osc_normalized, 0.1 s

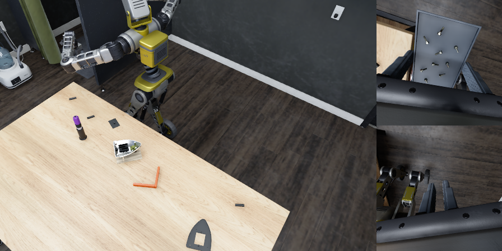R 350 -300 1012, 0 1 -100, 37 -93 -1, 15. L 475 229 897, 0 0 -100, 10 -100 0, 96. Base. Camera -1111 1177 2222, 34 -55 -76, -81 -58 5

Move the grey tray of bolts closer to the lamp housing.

[0.000, 0.000, 0.000, 0.000, 0.000, 0.000, 0.72, 0.000, 0.000, 0.000, 0.000, 0.000, 0.000, -0.67, -0.003, 0.000, 0.003]
